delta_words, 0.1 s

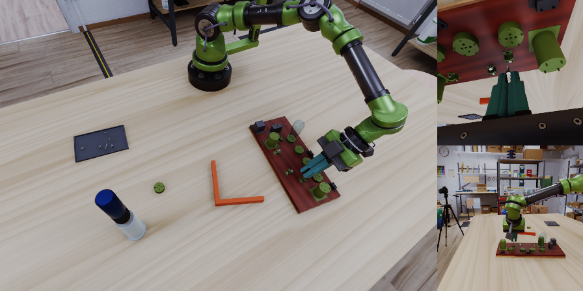R 278 524 282, -53 83 -19, 34 0 -94, 5. Camera 588, 6 83 56, 100 -7 0

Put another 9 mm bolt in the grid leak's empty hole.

R right 6 down 8 ccw 1 open 1
